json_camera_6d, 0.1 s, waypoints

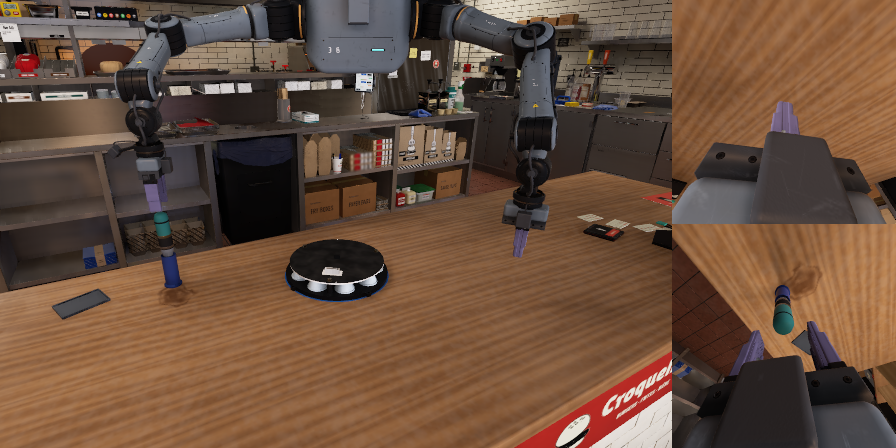R -462 -58 1054, 0 93 38, 18 37 -91, 64. L 455 67 1011, 0 93 38, -88 -18 44, 0. Base. Camera 597, 0 -92 -38
{"right": {"position": [-0.462, -0.058, 1.054], "rotation": [0.984, -0.065, 0.164, 0.177, 0.373, -0.911], "gripper": 0.064}, "left": {"position": [0.455, 0.067, 1.011], "rotation": [-0.479, 0.333, -0.812, -0.878, -0.183, 0.443], "gripper": 0.000}, "base": [0.000, 0.000, 0.000]}

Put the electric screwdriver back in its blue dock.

{"right": {"position": [-0.464, -0.090, 1.042], "rotation": [0.984, -0.064, 0.169, 0.180, 0.375, -0.909], "gripper": 0.064}, "left": {"position": [0.454, 0.067, 1.012], "rotation": [-0.481, 0.335, -0.810, -0.877, -0.188, 0.443], "gripper": 0.000}, "base": [0.000, 0.000, 0.001]}
